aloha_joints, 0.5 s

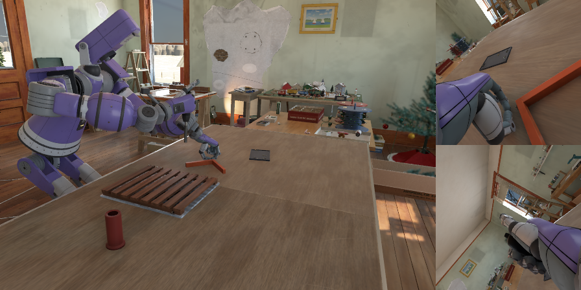R joints 130 63 -109 93 43 37 140, 595 -153 1090, -8 98 18, 99 6 11, 0, tips 66 95 79, 21 34 77, 5 29 64, -11 28 61. L joints 81 -2 -43 71 -8 -97 70, 643 33 763, 3 2 -100, -82 -57 -3, 0, tips 18 -39 106, 20 -53 107, 7 -45 63, -10 -43 56. Torso joints 321. Base. Camera 903 -1244 1237, -17 94 -29, 98 18 2
[1.413, -0.031, -0.750, 1.235, -0.133, -1.685, 1.220, 0.00, 0.018, -0.039, 0.106, 0.020, -0.053, 0.107, 0.007, -0.045, 0.063, -0.010, -0.043, 0.056, 2.262, 1.105, -1.894, 1.626, 0.751, 0.650, 2.444, 0.00, 0.066, 0.095, 0.079, 0.021, 0.034, 0.077, 0.005, 0.029, 0.064, -0.011, 0.028, 0.061, 0.321, 0.000, 0.000, 0.000]

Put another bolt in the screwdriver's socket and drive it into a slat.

[1.417, -0.031, -0.747, 1.242, -0.132, -1.695, 1.216, 0.00, 0.018, -0.044, 0.103, 0.020, -0.049, 0.105, 0.007, -0.045, 0.063, -0.010, -0.043, 0.056, 2.266, 1.106, -1.896, 1.627, 0.746, 0.647, 2.447, 0.00, 0.064, 0.096, 0.079, 0.021, 0.034, 0.073, 0.005, 0.031, 0.061, -0.011, 0.029, 0.059, 0.321, 0.000, 0.000, 0.000]
